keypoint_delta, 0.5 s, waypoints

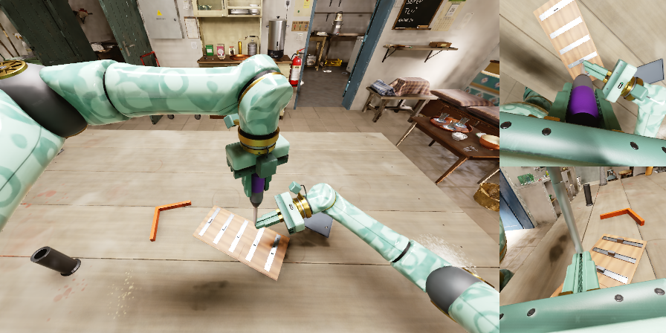R 27 465 249, -93 28 -23, -24 0 97, 2. L 16 294 245, 1 100 -1, 91 0 41, 33. Base. Camera 1339, 0 68 73, 100 0 0

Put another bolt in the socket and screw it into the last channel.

R503531501491434493489434501 L500502500491501496509501504 B500500500
